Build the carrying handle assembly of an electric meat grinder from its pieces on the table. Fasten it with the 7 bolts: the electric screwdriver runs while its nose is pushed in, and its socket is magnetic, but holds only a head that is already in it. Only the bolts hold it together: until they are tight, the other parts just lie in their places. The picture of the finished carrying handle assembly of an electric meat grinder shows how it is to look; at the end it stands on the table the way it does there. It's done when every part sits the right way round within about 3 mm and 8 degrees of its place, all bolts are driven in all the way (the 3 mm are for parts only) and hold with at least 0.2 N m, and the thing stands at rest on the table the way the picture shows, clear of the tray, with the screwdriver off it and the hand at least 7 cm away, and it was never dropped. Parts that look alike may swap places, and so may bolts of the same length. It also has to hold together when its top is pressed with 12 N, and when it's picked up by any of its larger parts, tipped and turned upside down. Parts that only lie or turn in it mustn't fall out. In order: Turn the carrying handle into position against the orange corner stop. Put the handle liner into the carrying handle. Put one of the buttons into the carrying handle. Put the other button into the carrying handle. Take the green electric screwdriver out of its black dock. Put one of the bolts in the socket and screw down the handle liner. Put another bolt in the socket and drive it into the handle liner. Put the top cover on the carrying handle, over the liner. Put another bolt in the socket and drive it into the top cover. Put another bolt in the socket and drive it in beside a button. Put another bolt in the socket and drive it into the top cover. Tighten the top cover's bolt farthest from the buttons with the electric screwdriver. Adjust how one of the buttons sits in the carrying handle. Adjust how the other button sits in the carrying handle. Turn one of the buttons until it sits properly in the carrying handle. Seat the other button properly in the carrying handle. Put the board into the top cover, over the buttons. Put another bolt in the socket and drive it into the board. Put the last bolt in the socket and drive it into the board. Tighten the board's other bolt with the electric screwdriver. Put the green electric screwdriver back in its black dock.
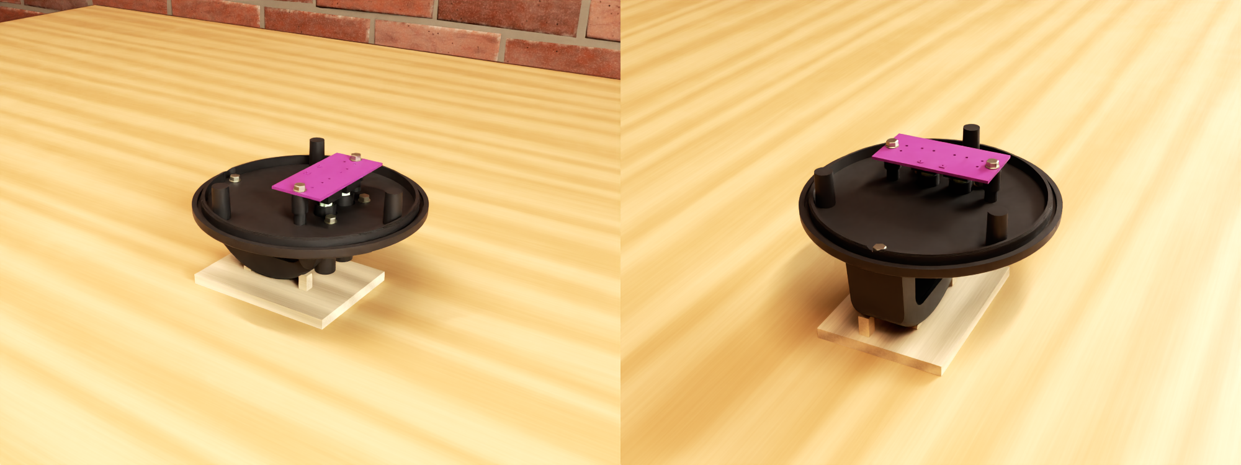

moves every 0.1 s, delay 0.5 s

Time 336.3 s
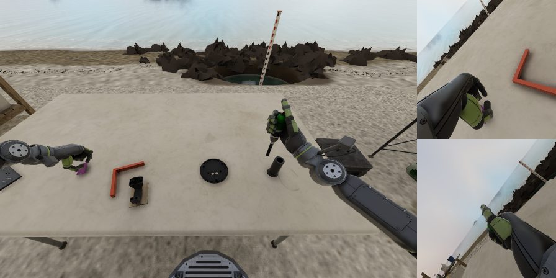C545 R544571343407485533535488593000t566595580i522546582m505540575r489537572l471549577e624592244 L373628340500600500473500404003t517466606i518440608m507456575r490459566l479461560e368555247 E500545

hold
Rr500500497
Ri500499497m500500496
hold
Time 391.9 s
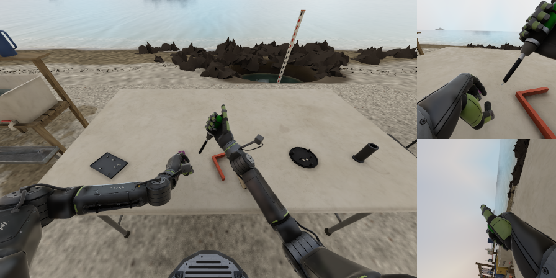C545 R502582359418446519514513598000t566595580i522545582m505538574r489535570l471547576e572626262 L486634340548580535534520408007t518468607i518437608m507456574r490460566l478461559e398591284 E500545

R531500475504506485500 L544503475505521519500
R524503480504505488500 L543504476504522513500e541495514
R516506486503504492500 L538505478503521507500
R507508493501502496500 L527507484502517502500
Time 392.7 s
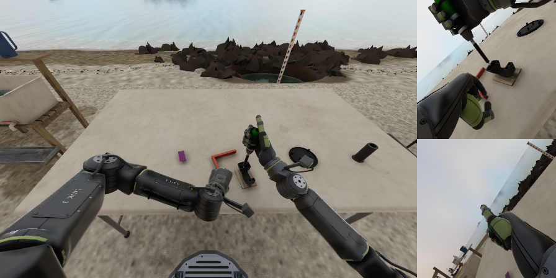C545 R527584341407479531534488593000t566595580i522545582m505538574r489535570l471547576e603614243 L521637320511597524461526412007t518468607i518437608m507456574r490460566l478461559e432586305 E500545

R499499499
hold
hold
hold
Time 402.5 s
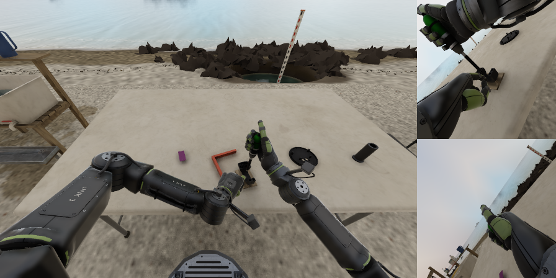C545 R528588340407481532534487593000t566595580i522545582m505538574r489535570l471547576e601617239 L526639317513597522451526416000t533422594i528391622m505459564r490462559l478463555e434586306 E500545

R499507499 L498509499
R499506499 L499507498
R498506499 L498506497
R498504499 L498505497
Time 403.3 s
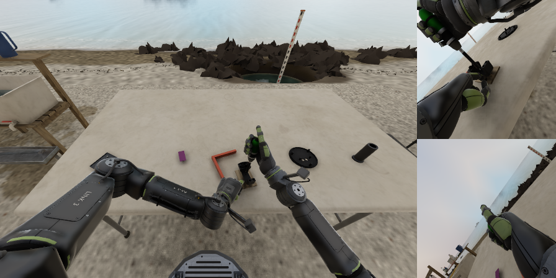C545 R527594340407482532534487593000t566595580i522545582m505538574r489535570l471547576e594621236 L525647317513596523452526416000t533422594i528389621m505459564r490462559l478463555e434590303 E500545

L499503499
Li501506503
Li501507503
Li500508503
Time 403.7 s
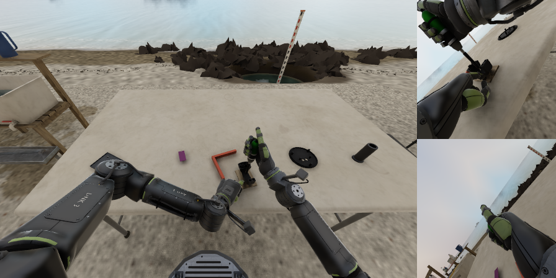C545 R528595340407482532534486593000t566595580i522545582m505538574r489535570l471547576e593622235 L525648317514596524453528416000t533422594i529386619m505459564r490462559l478463555e434591303 E500545

Li500508503
Li500509503
Li500510504
R499500499 Li500510504
R498501499 Li500511504
R498502499
R499502499
Li500511503
R499502499 Li500509503
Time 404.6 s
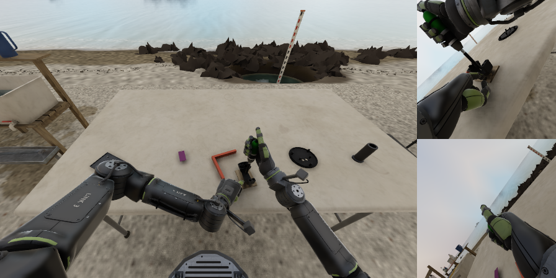C545 R527595340407482532534486593000t566595580i522545582m505538574r489535570l471547576e593622235 L525648317515596524453528416000t533422594i529387620m505459564r490462559l478463555e434591303 E500545

Rm500500498
hold
R500501500
Li499510503
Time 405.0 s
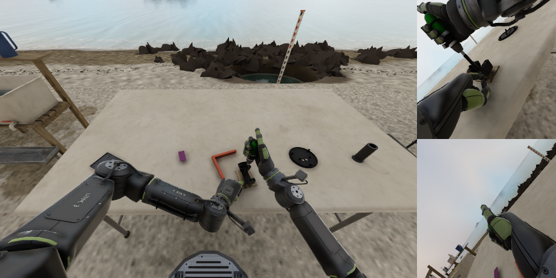C545 R527596340407482532534486593000t565595580i522545581m505538573r489535570l471547576e592623235 L525648317515596524453528416000t533422594i529389621m505459564r490462559l478463555e434592303 E500545

hold
Li499511503
hold
hold
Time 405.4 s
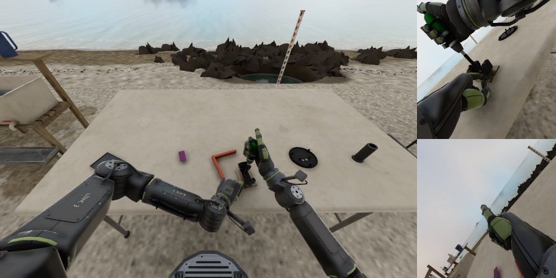C545 R527596340407482532534486593000t566595580i522545581m505538572r489535570l471547576e592623235 L525648317515596524453528416000t533422594i529389621m505459564r490462559l478463555e434592303 E500545

hold
hold
Li499511503
hold
hold
R500500500
R500499500
R500498500 Li499512504
R500497499
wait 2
Rr500500499
hold
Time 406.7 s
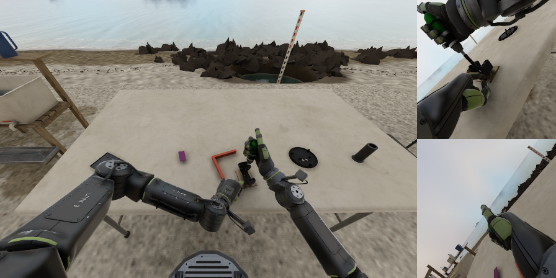C545 R527596340407482532534486593000t565595580i522545580m505538572r489535569l471547576e592622235 L526648317515596524453528416000t533422594i529390621m505459564r490462559l478463555e434591303 E500545

R499499500
hold
R499498500
R499496499
R499493499
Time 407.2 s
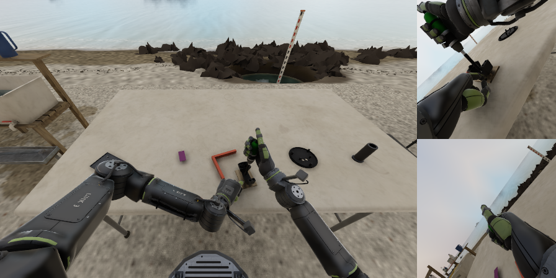C545 R527595340407482532534487593000t565595580i522545580m505538572r489535569l471547575e592622235 L526648317515596524453528416000t533422594i529390621m505459564r490462559l478463555e433591303 E500545

R500488499
R500484500
R500481500
R500480499
R499485499
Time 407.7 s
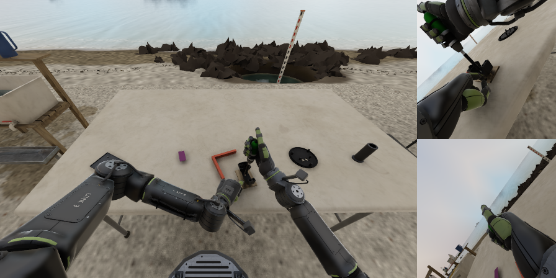C545 R527595340407482532534487593000t565595580i522545580m505538572r489535569l471547575e594621235 L526648317515596524453528416000t533422594i529390621m505459564r490462559l478463555e433591303 E500545

R499491500 L498503498
R499495500 L499501499
L499497500
L499493500
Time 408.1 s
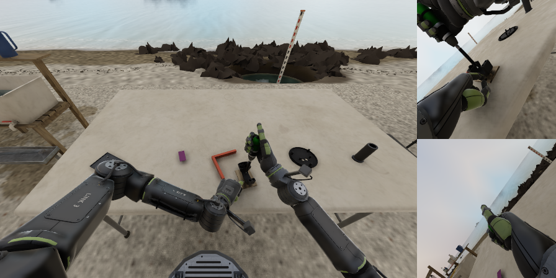C545 R528588340407482532534486593000t565595580i522545580m505538572r489535569l471547575e602616240 L526648317515596524453528416000t533422594i529390621m505459564r490462559l478463555e433591303 E500545

L499490499
L499488499i500506501
L499487499i501495498e501491506
L499490500i501490497
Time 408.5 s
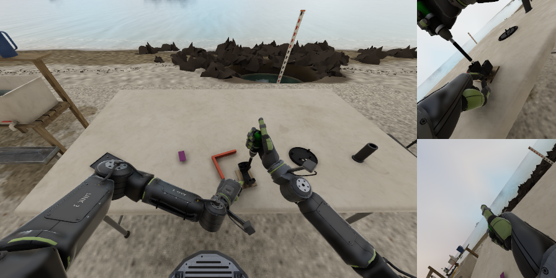C545 R528585340407482532534487593000t565595580i522545580m505538572r489535569l471547575e605614242 L526647317514596524453528416000t533422594i529392622m505459564r490462559l478463555e434591303 E500545

L500493500i500490497
Li500494498
hold
Li500499500
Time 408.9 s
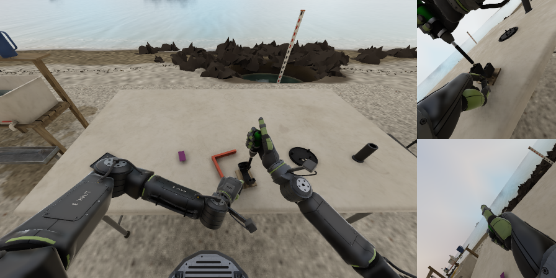C545 R527585340407482532534487593000t565595580i522545580m505538572r489535569l471547575e605614242 L525643317513597522452526416000t533422594i528402625m505459564r490462559l478463555e434588305 E500545

hold
hold
hold
hold
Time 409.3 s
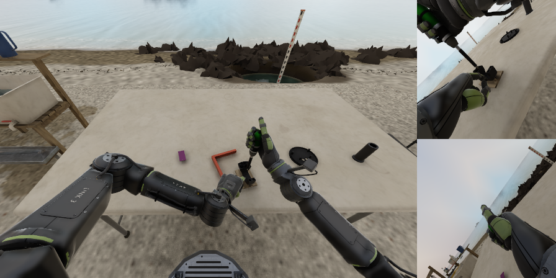C545 R527584340407482532534487593000t565595580i522545580m505538572r489535569l471547575e605613242 L526641317513597522452526416000t533422594i529391621m505459564r490462559l478463555e434587305 E500545

hold
hold
hold
hold
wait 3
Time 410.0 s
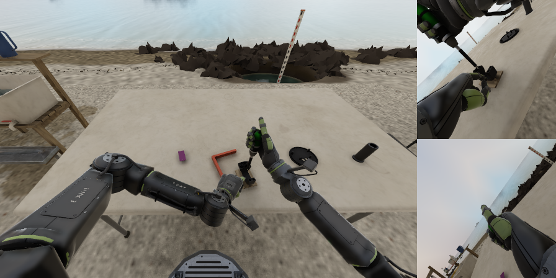C545 R527584340407482532534487593000t565595580i522545580m505538572r489535569l471547575e605613242 L526641317513597522452526416000t533422594i529390621m505459564r490462559l478463555e434587305 E500545

hold
hold
hold
hold
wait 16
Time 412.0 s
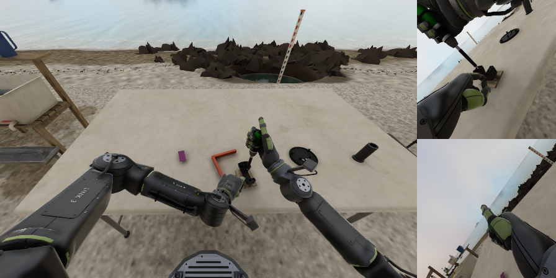C545 R527584340407482532534487593000t565595580i522545580m505538572r489535569l471547575e605613242 L526641317513597522452526416000t533422594i529390621m505459564r490462559l478463555e434587305 E500545

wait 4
R499499499
R499501499500501499500 L499501499
R499504499501501498500 L499505499
R499506499 L499508499
R499508500 L500509499
R499509500500500499500 L500509499
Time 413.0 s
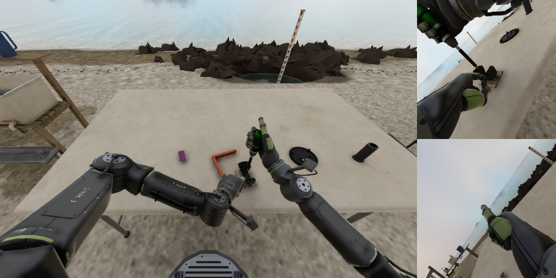C545 R527584340407482532534487593000t565595580i522545580m505538572r489535569l471547575e605613242 L526641317513597522452526416000t533422594i529390621m505459564r490462559l478463555e434587305 E500545

R499511500 L499508498
R499512499 L499507498
R499512499 L498506498
R498509499 L498506498
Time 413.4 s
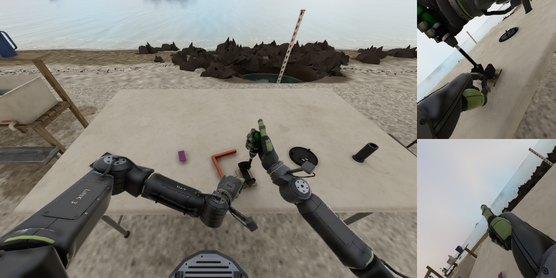C545 R527587340407482532535485593000t565595580i522545580m505538572r489535569l471547575e602616240 L526644317513597522452526416000t533422594i529390621m505459564r490462559l478463555e434589304 E500545

R499505499 L498506498500500501500
L498505498i500504502
Li500505502
Li500507503
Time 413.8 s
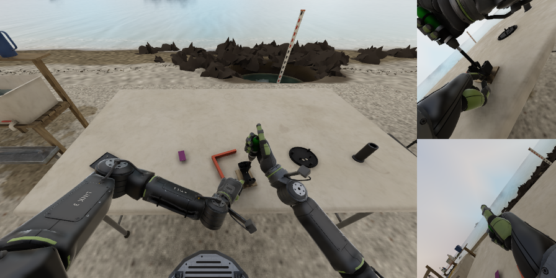C545 R527593340407483532535485593000t565595580i522545580m505538572r489535569l471547575e595620236 L526647317514596523452527416000t533422594i529388621m505459564r490462559l478463555e434591303 E500545

hold
Li500508503
Li500509503
Li500510503
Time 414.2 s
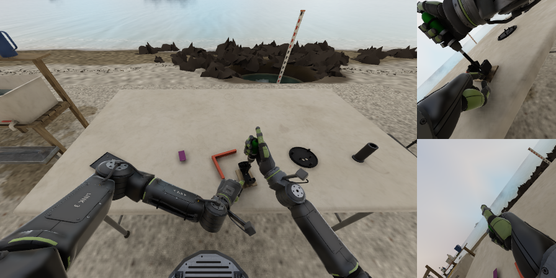C545 R528594341407483532535485593000t565595580i522545580m505538572r489535569l471547575e593622236 L526648317514596524452528417000t533422594i529386620m505459564r490462559l478463555e434592303 E500545

Li500510504
hold
R499500500 Li500510504
R499501500 Li500512504
R499502500
R499502500 Li500512504
R500502501 Li500512504
R499502501 Li500513504
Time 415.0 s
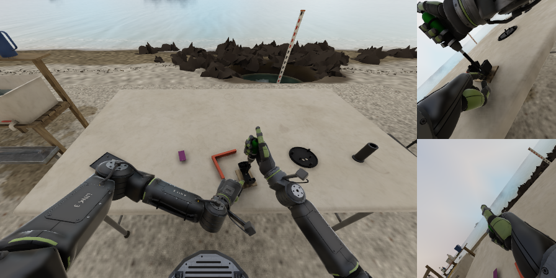C545 R527594340407483532535485593000t565595580i522545580m505538572r489535569l471547575e593622236 L526647317514596524453528417000t533422594i529387620m505459564r490462559l478463555e434592303 E500545

R499502500
Li499514504
R500502500
Li499514504
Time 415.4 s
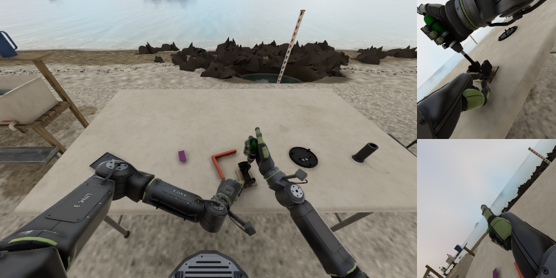C545 R527595341407483532535485593000t565595580i522545580m505538572r489535569l471547575e592622235 L526647317514596525453528417000t533422594i529388620m505459564r490462559l478463555e434592303 E500545

hold
Li499514504
hold
Li499515504
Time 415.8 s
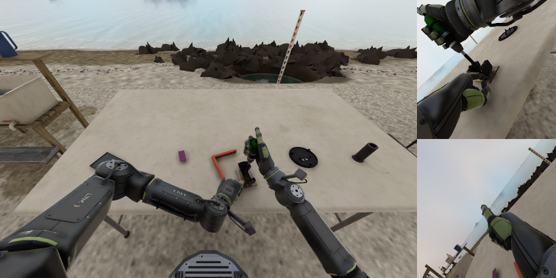C545 R527596341407483532535485593000t565595580i522545580m505538572r489535569l471547575e592622236 L526647317514596525453529417000t533422594i529389621m505459564r490462559l478463555e434592303 E500545

hold
hold
Li499515505
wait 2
R499501500
R500499500
R500498500
R499498499 Li498515504
R499497499
hold
Li499515504
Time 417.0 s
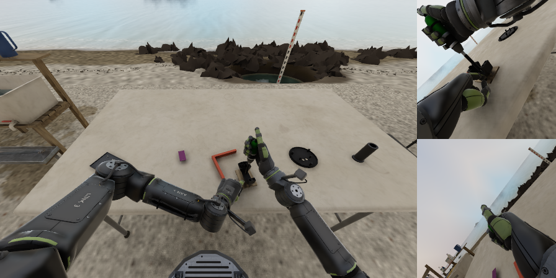C545 R527595341407484532535485593000t565595580i522545580m505538572r489535569l471547575e593622236 L526647317514596525453529417000t533422594i529389621m505459564r490462559l478463555e434592303 E500545

hold
hold
hold
hold
hold
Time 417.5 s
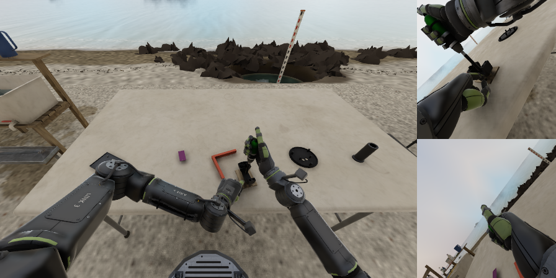C545 R527595341407483532535485593000t565595580i522545580m505538572r489535569l471547575e593622236 L526647317515596525453529417000t533422594i529390621m505459564r490462559l478463555e434592303 E500545

hold
hold
Li499515503
hold
hold
Li499515504
hold
hold
Li499516504
hold
Li498517505
hold
hold
Li499516505
hold
hold
hold
Li499515504
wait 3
Li499514503
hold
R500499500
hold
R500500500
hold
R499501499
R499501499 Li499515504
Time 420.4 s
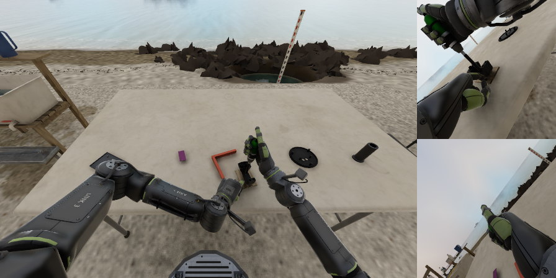C545 R527595341407483532535485593000t565595580i522545580m505538572r489535569l471547575e593622236 L526647317515596525453529417000t533422594i529390621m505459564r490462559l478463555e434592303 E500545

hold
hold
hold
hold
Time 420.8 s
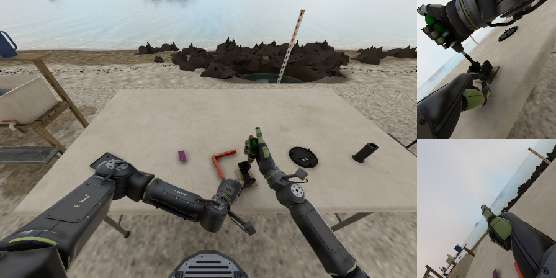C545 R528595341407483532535485593000t565595580i522545580m505538572r489535569l471547575e592622235 L526647317514596525453529417000t533422594i529390621m505459564r490462559l478463555e434592303 E500545

Li499515505
hold
R499500500
R499502500
R499502500 Li499514504
R499502499
R500502499
Li499513504
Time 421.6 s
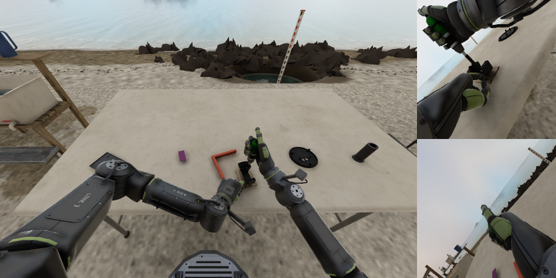C545 R528596341407483532535485593000t565595580i522545580m505538572r489535569l471547575e591623235 L526647317515596525453529417000t533422594i529390622m505459564r490462559l478463555e434592303 E500545

hold
hold
Li499513503
hold
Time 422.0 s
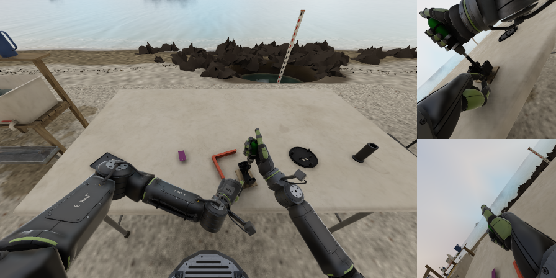C545 R528597341407483532535485593000t565595580i522545580m505538572r489535569l471547575e590623234 L526647317515596525453529417000t533422594i529390622m505459564r490462559l478463555e434592303 E500545

hold
Li498514504
R499502500
hold
R499502500 Li499515504
R499502500
R498503500
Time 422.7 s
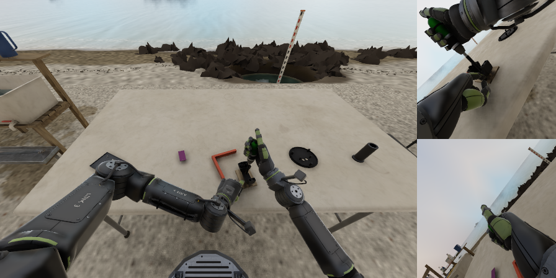C545 R528597341407483532535485593000t565595580i522545580m505538572r489535569l471547575e590623235 L526647317514596525453529417000t533422594i529389621m505459564r490462559l478463555e434592303 E500545

hold
hold
hold
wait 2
Li499515505
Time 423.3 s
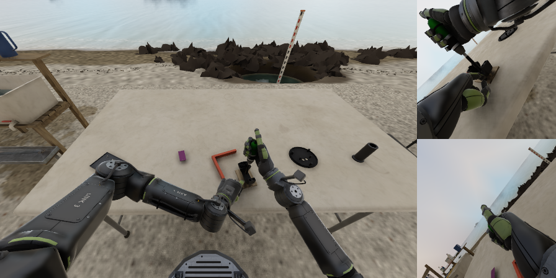C545 R527597341407484532535485593000t565595580i522545580m505538572r489535569l471547575e590624235 L526647317514596525453529417000t533422594i529390621m505459564r490462559l478463555e434592303 E500545

hold
hold
hold
R500503501 Li499515504
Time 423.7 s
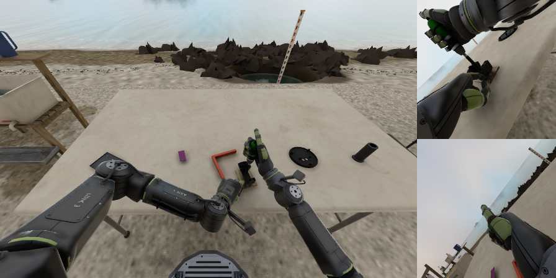C545 R527598341407484532534485593000t565595580i522545580m505538572r489535569l471547575e590623235 L526647317514596525453529417000t533422594i529390621m505459564r490462559l478463555e434592303 E500545

R500504501
hold
R500504500
hold
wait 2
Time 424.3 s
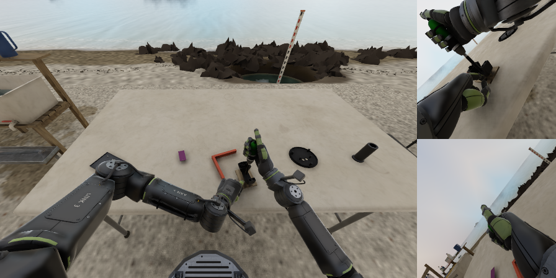C545 R527598341407484532534484593000t565595580i522545580m505538572r489535569l471547575e590624235 L526647317515596525453529417000t533422594i529390622m505459564r490462559l478463555e434592303 E500545

Li499515503
hold
hold
hold
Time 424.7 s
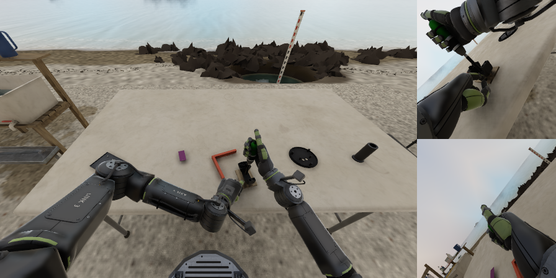C545 R527598341407484532535484593000t565595580i522545580m505538572r489535569l471547575e589624235 L526647317515596525453529417000t533422594i529390622m505459564r490462559l478463555e434592303 E500545

Li499516504
hold
hold
Li498516504
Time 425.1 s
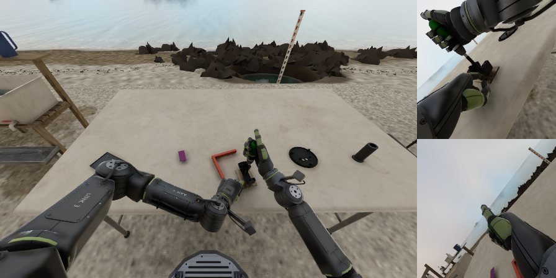C545 R527598341407484532535485593000t565595580i522545580m505538572r489535569l471547575e589624235 L526647317514596525453529417000t533422594i529390621m505459564r490462559l478463555e434592303 E500545

hold
hold
Li498517505
hold
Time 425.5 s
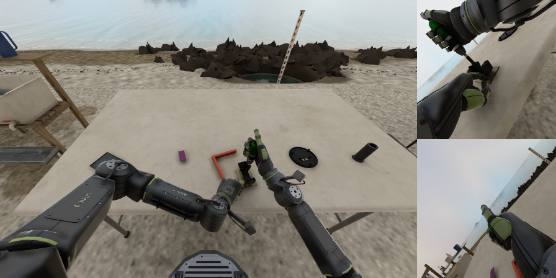C545 R527598341407484532535485593000t565595580i522545580m505538572r489535569l471547575e589624235 L526647318514596525453529417000t533422594i529390621m505459564r490462559l478463555e434592303 E500545

R499503500
Li499516505
hold
R500503500
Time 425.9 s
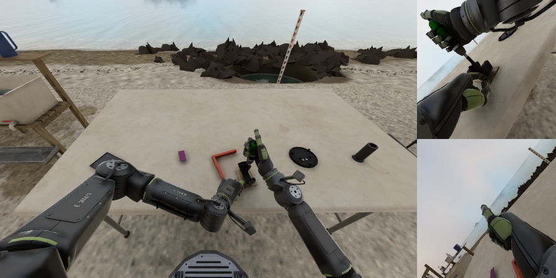C545 R527598341407484532535485593000t565595580i522545580m505538572r489535569l471547575e589624235 L526647317514596525453529417000t533422594i529390621m505459564r490462559l478463555e434592303 E500545

Li499515504
R500504500 Li499514504
hold
hold
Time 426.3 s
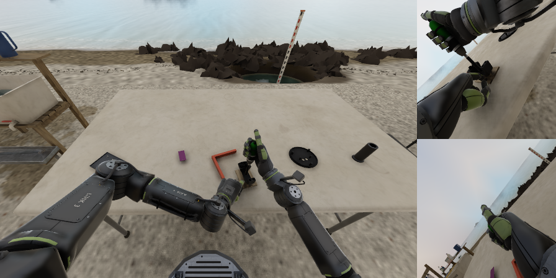C545 R527598341407484532535485593000t565595580i522545580m505538572r489535569l471547575e589624234 L526647317515596525453529417000t533422594i529390622m505459564r490462559l478463555e434592303 E500545

Li499513503
hold
hold
Li499514504
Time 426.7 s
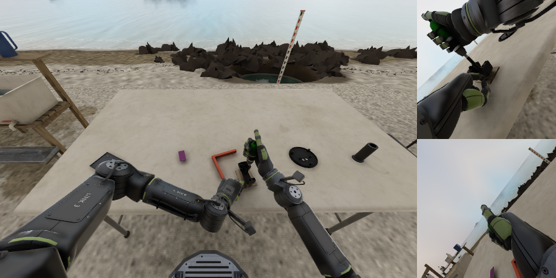C545 R527599341407484532535484593000t565595580i522545580m505538572r489535569l471547575e589624234 L526647317515596525453529417000t533422594i529390622m505459564r490462559l478463555e434592303 E500545

hold
hold
hold
Li499515504
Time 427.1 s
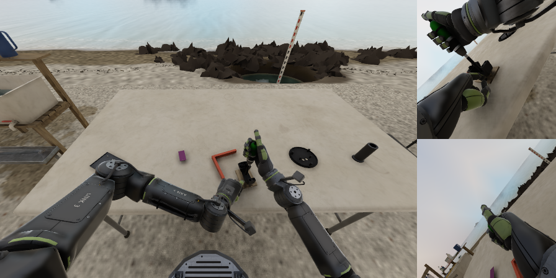C545 R527599341407484532535484593000t565595580i522545580m505538572r489535569l471547575e589624234 L526647317514596525453529417000t533422594i529390621m505459564r490462559l478463555e434592303 E500545

hold
hold
R499503500
hold
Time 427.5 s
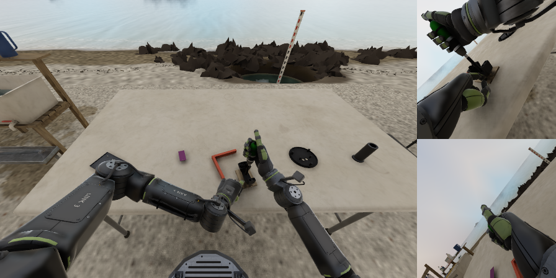C545 R527599341407484532535484593000t565595580i522545580m505538572r489535569l471547575e588624234 L526647317514596525453529417000t533422594i529390621m505459564r490462559l478463555e434592303 E500545

hold
R500504501
Ri500500499m500501499r500501499
R500503501
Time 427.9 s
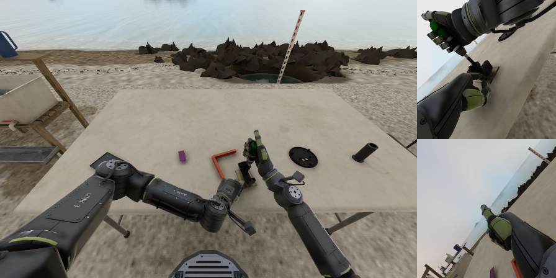C545 R527599341407484532535485593000t566595580i522545581m505537572r489535569l471547576e588624234 L526647317514596525453529417000t533422594i529390621m505459564r490462559l478463555e434592303 E500545

hold
hold
hold
hold
